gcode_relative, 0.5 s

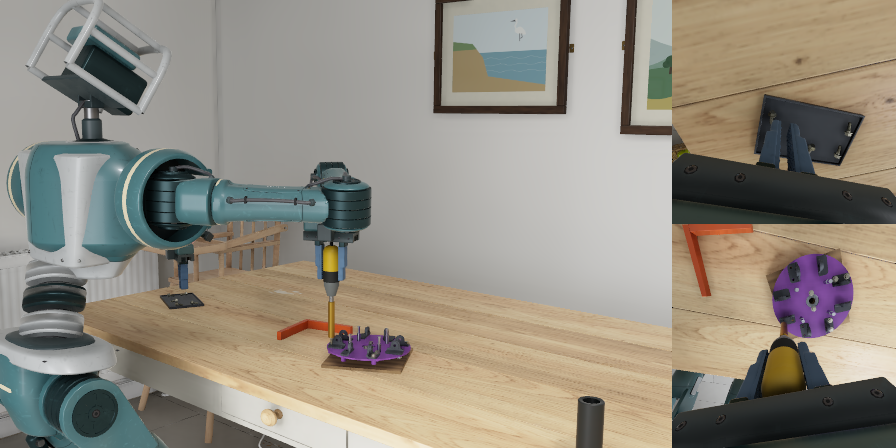R 432 -256 190, 0 0 -100, 41 -91 0, 36. L 554 442 40, -1 -5 -100, -42 -91 5, 10. Base. Camera -783 -1405 543, 72 68 -14, 68 -73 0

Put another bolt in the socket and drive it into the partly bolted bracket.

T1 G91 G1 X0.0 Y0.0 Z0.0 A0.0 B0.0 C0.0 S0.0
T2 G91 G1 X2.2 Y11.1 Z-0.1 A2.1 B-0.4 C2.2 S9.9
